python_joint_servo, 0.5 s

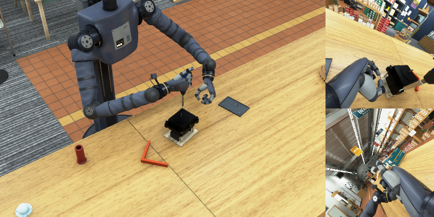R joints 29 23 -36 103 106 -29 27, 511 50 307, -26 96 11, 96 25 13, 0, tips 65 95 79, 22 42 78, 5 39 76, -11 36 74, -29 45 76. L joints 33 35 -38 91 79 -45 40, 579 75 120, -16 -85 -50, -98 9 16, 4, tips 17 -33 107, 18 -61 108, 6 -43 74, -10 -40 66, -21 -39 59. Torso joints 679. Base. Camera 1391 -1172 1415, -48 56 -67, 76 64 -1
right.servo_j([0.505, 0.405, -0.621, 1.800, 1.848, -0.503, 0.464])
right.gripper.move(0.000)
right.move_thumb(0.065, 0.095, 0.079)
right.move_index(0.022, 0.042, 0.078)
right.move_middle(0.005, 0.039, 0.076)
right.move_ring(-0.011, 0.036, 0.074)
right.move_little(-0.029, 0.045, 0.076)
left.servo_j([0.572, 0.614, -0.667, 1.582, 1.380, -0.791, 0.701])
left.gripper.move(0.004)
left.move_thumb(0.017, -0.033, 0.107)
left.move_index(0.018, -0.061, 0.108)
left.move_middle(0.006, -0.043, 0.074)
left.move_ring(-0.010, -0.040, 0.066)
left.move_little(-0.021, -0.039, 0.059)
torso.move(0.679)
base.move(0.000, 0.000, 0.000)

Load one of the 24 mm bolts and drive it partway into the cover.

right.servo_j([0.477, 0.389, -0.607, 1.778, 1.868, -0.524, 0.406])
right.move_thumb(0.064, 0.096, 0.080)
right.move_index(0.022, 0.042, 0.072)
right.move_middle(0.005, 0.040, 0.069)
right.move_ring(-0.011, 0.037, 0.069)
right.move_little(-0.029, 0.044, 0.073)
left.servo_j([0.572, 0.614, -0.667, 1.582, 1.380, -0.790, 0.701])
left.gripper.move(0.003)
left.move_thumb(0.018, -0.034, 0.106)
left.move_index(0.018, -0.060, 0.108)
left.move_middle(0.006, -0.043, 0.075)
